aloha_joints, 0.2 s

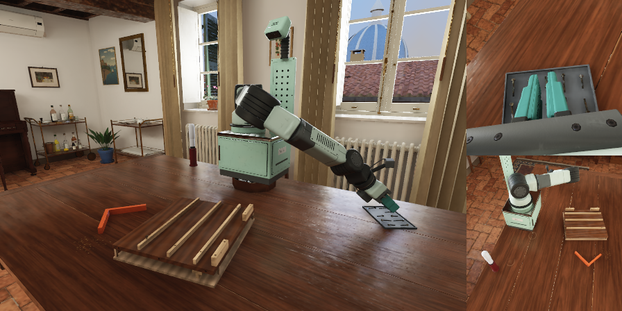R joints -30 89 58 105 49 -14 40, 19 526 43, -45 59 -67, 80 60 -1, 13. Camera 928 534 406, -80 -55 -24, -57 82 -1
[-0.527, 1.561, 1.014, 1.839, 0.849, -0.242, 0.691, 0.14]

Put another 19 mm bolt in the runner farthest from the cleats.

[-0.543, 1.592, 1.013, 1.810, 0.828, -0.245, 0.685, 0.14]
